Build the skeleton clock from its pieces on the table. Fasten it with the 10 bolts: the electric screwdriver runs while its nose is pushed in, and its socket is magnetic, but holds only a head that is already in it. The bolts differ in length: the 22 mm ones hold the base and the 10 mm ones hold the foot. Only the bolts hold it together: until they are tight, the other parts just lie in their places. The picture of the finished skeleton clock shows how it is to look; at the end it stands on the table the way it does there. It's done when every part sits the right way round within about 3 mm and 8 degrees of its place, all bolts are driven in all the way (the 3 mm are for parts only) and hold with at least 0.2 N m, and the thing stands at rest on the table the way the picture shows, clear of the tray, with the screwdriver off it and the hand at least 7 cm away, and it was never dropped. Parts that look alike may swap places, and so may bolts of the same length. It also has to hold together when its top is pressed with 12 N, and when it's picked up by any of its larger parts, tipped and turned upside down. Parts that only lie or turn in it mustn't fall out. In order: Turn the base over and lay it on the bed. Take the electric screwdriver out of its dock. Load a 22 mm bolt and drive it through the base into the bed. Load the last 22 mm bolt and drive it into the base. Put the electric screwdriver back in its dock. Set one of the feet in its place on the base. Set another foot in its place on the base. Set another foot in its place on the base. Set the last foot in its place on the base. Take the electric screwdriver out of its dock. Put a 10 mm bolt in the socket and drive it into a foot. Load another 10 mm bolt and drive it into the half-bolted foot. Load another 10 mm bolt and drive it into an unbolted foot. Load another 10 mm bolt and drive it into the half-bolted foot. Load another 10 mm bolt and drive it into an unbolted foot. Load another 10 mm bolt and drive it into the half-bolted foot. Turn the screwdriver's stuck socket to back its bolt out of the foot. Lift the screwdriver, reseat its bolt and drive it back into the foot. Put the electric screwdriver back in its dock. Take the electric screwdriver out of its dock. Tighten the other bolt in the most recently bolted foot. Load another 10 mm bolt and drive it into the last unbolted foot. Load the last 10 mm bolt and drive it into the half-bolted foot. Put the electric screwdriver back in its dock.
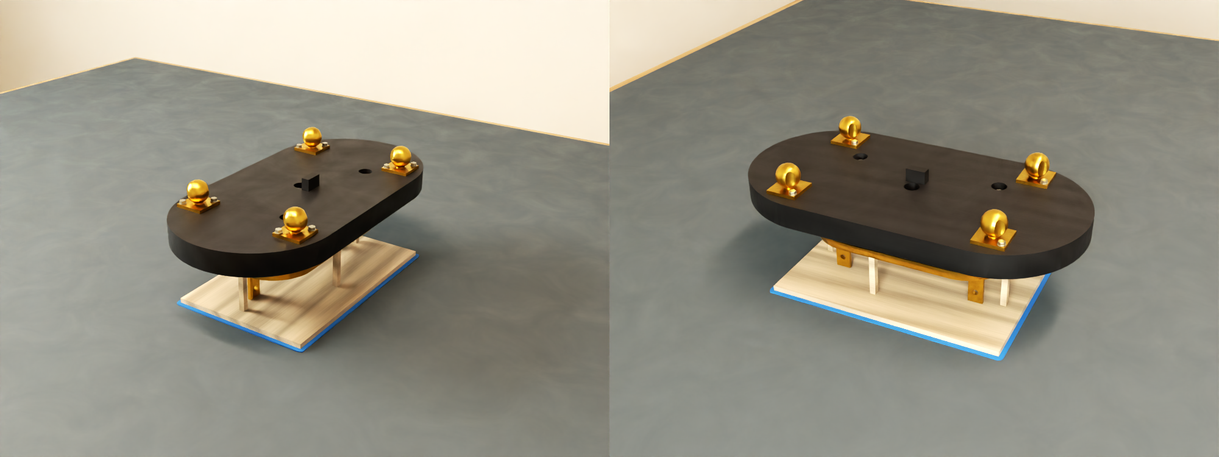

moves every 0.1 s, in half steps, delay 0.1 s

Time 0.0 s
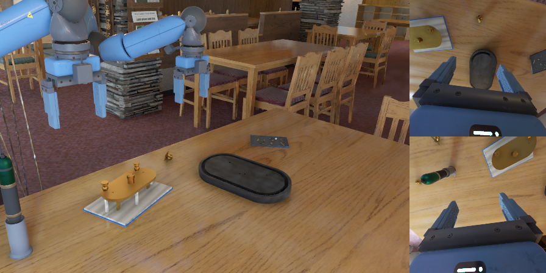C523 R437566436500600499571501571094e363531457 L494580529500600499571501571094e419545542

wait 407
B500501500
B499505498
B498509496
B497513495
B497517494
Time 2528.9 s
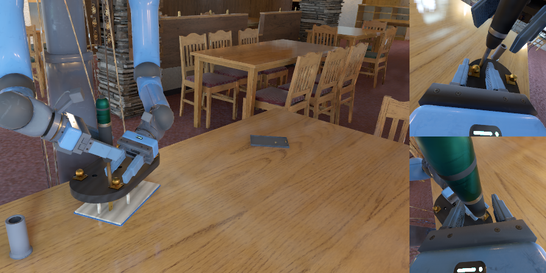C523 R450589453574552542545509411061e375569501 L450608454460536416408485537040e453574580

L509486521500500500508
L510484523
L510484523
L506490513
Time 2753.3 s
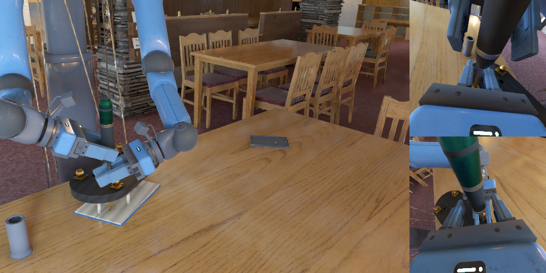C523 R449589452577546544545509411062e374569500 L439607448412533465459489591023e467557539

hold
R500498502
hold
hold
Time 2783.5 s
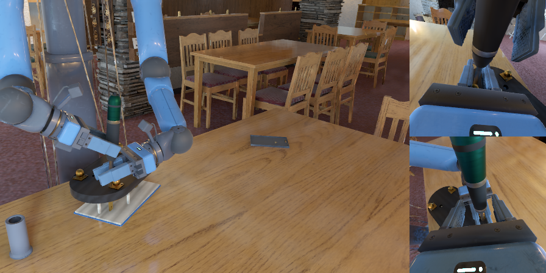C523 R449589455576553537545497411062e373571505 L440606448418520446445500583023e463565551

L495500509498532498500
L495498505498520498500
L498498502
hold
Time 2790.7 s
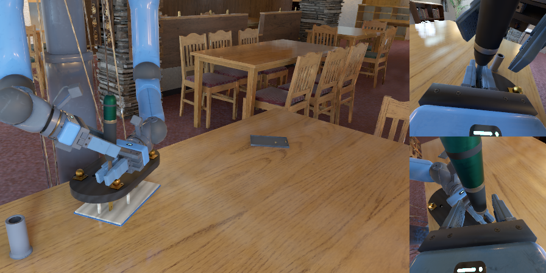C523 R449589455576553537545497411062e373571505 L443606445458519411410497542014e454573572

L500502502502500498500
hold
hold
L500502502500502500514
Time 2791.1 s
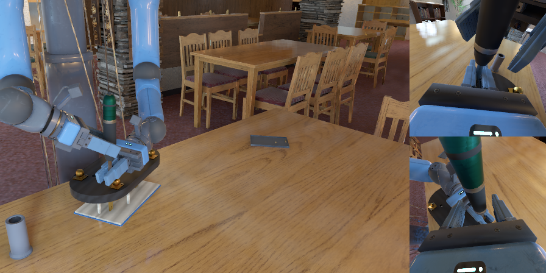C523 R449589455576553537545497411062e373571505 L443606445459520411409498542014e454573573

L500502502500502500509
R498500500498500498500
R498500500497500496500
R498500500
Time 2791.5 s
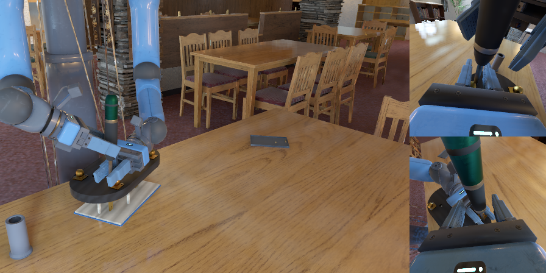C523 R449589455577553536545495411062e372571505 L444606445458519411409498542028e454573573

R496500503499500496500 L496498501500510498500
R496500503 L492498501499524496500
L492500503499530496500
L493500505497532496500
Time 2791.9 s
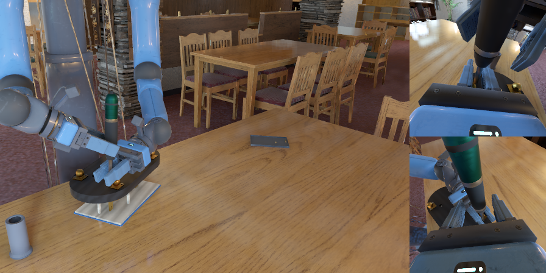C523 R449589455578551536545494411062e372571506 L442606446449520417415500552023e455572570

L493500507498532498500
L493500507500532498500
L495500507499532496500
L495500507499532496500
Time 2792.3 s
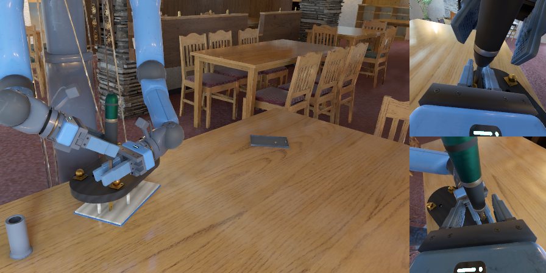C523 R449589455578552536545494411062e372571506 L441606447431520431430502571023e459569561

L495500507499532496500
L493498507497532496500
L495498507497532496500
L497500507499532496500
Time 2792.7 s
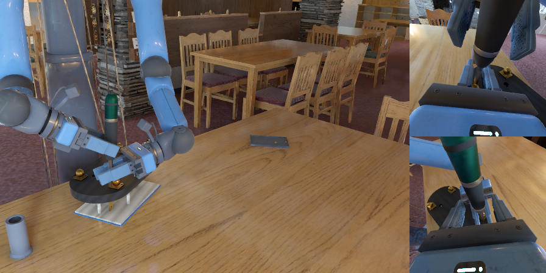C523 R449589455578552536545494411062e372571506 L440606449417521449449506586023e464564550

L499500506500522498500
L498498502
hold
hold
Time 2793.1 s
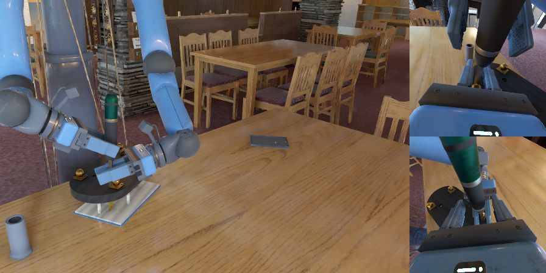C523 R449589455578552536545494411062e372571506 L440606449411522460460506592023e468558540

hold
hold
hold
hold
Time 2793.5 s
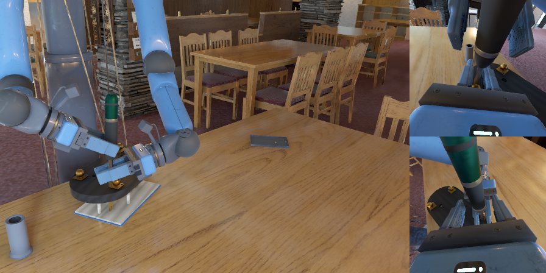C523 R449589455578552536545494411062e372571506 L439606449411522460460507592023e468558540

hold
hold
hold
hold
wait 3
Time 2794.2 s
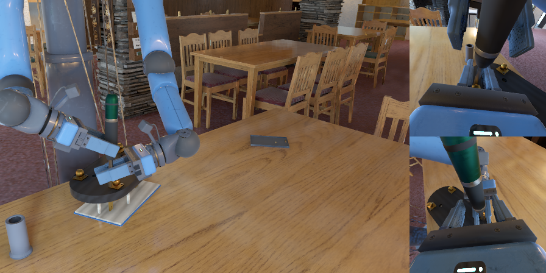C523 R449589455578552536545494411062e372571506 L439606449411522460460506591023e468558540

hold
hold
hold
hold
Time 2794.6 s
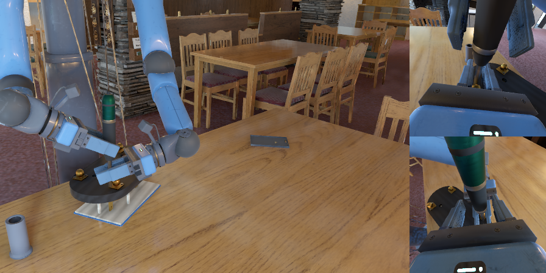C523 R449589455578552536545494411062e372571506 L439606449411522460460506591023e468558540

hold
hold
hold
hold
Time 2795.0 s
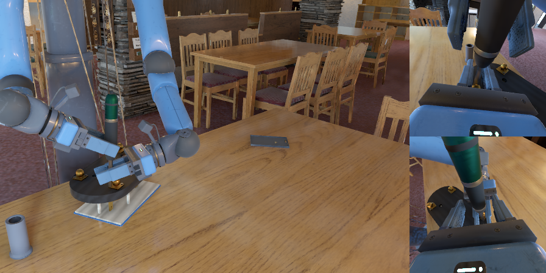C523 R449589455578552536545494411062e372571506 L439606449411522460460506591023e468558540

hold
hold
hold
hold
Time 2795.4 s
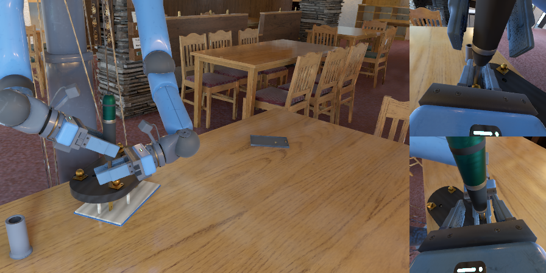C523 R449589455578552536545494411062e372571506 L439606449411522460460506591023e468558540

hold
hold
hold
hold
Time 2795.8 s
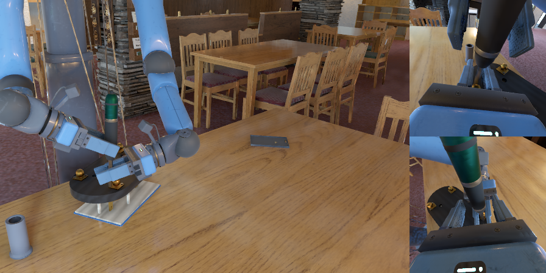C523 R449589455578552536545494411062e372571506 L439606449411522460460506591023e468558540

hold
hold
hold
hold
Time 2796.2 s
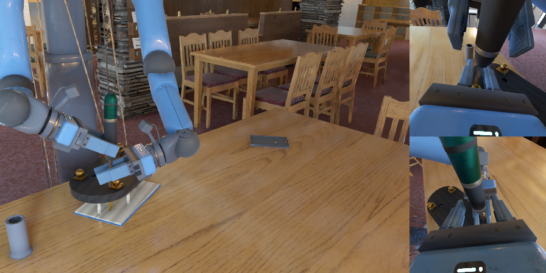C523 R449589455578552536545494411062e372571506 L439606449411522460460506591023e468558540

hold
hold
hold
hold
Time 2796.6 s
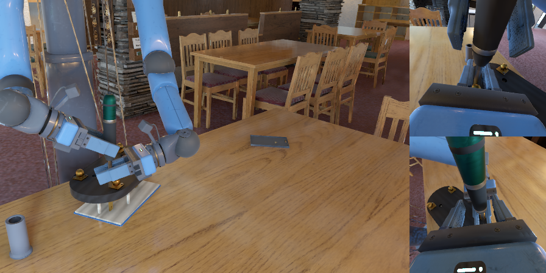C523 R449589455578552536545494411062e372571506 L439606449411522460460506591023e468558540

hold
hold
L500500502
L500500502500500502477
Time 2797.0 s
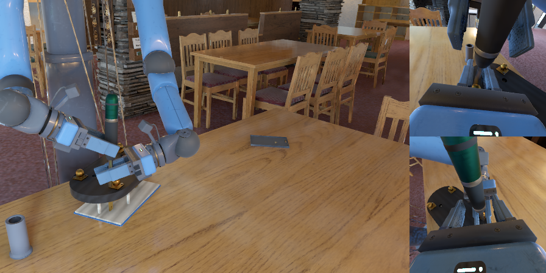C523 R449589455578552536545494411062e372571506 L439606449411522460460506591023e468558540

hold
L500498500
hold
hold
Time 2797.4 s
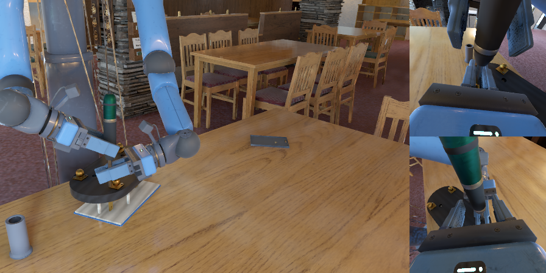C523 R449589455578552536545494411062e372571506 L439606450411521460460506592014e468558540

hold
hold
hold
L502498498500496498500
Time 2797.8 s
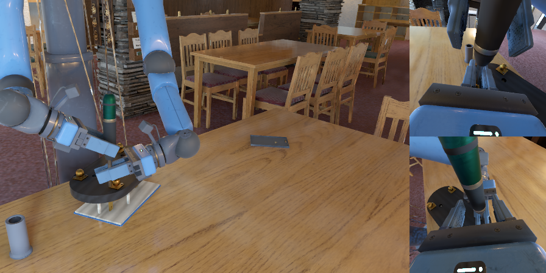C523 R449589455578552536545494411062e372571506 L439606449411521460460506592014e468558540

L501498496500488500500
L503498495500482500500
L503498495498480500500
L503498495498478500500
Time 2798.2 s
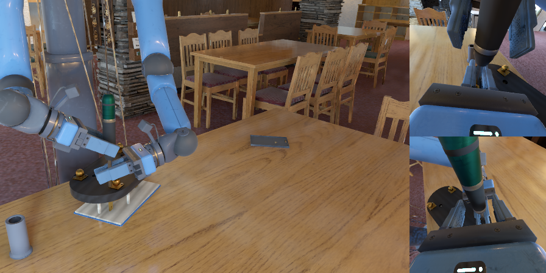C523 R449589455578551536545494411062e372571506 L439606449414521453453506588014e466561545

L503498495500478500500
L506498497500478500500
L505498495500478500500
L505498495500478500500
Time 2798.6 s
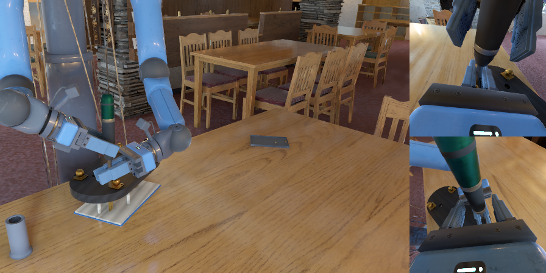C523 R449589455578551536545494411062e372571506 L440606448423521440439506579014e462566555

L506498497500480500500
L506500497500480500500
L506500497500478500500
L506500499500478500500
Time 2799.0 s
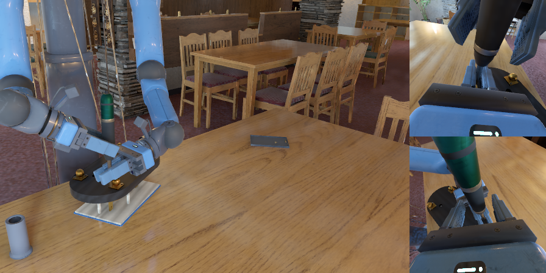C523 R449589455578551536545494411062e372571506 L441606447434521428427505569014e459570562

L506502499500480500500
L506502499500480500500
L506500499500478500500
L506500501500478500500
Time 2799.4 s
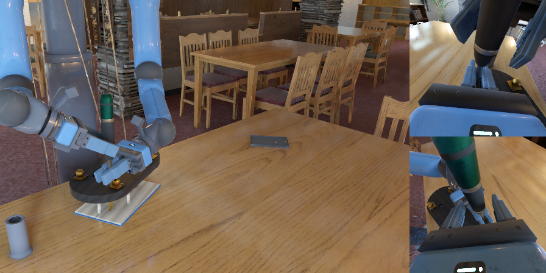C523 R448589455578551536545494411062e372571506 L442606446446521418417505556014e456572568

L506500501500480500500
L504500501502484500500
hold
L501500504500498500500
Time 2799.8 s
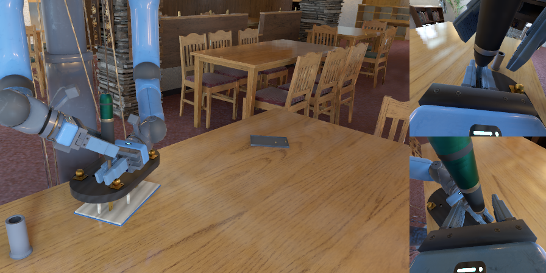C523 R448589455578551536545494411062e372571506 L443606446459520411410504543014e454573573

hold
hold
hold
hold
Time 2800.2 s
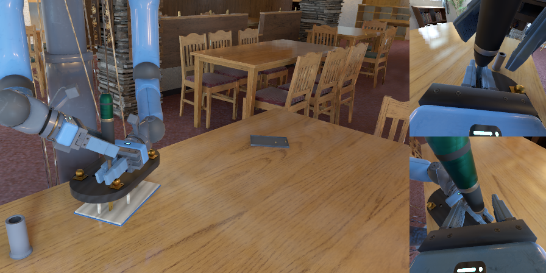C523 R449589455578551536545494411062e372571506 L443606446460520411409504542014e454573574

L500500502502500500515
R498498502500500498500 L500500502502500500509
R498498502499500496500
R498498500499500496500
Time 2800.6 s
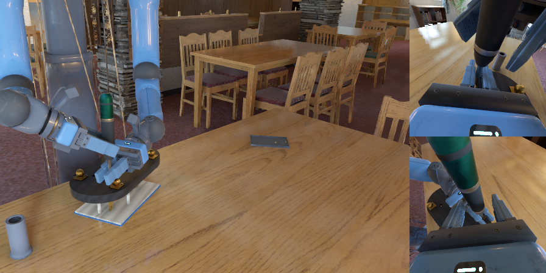C523 R448589455578551536545494411062e372571507 L443606446460520411409504542023e454573574

R496500501499500496500 L500500500500502498500
R496500501499500496500 L496502501502512498500
R498500500499500496500 L494500501502524498500
L494500503500530498500
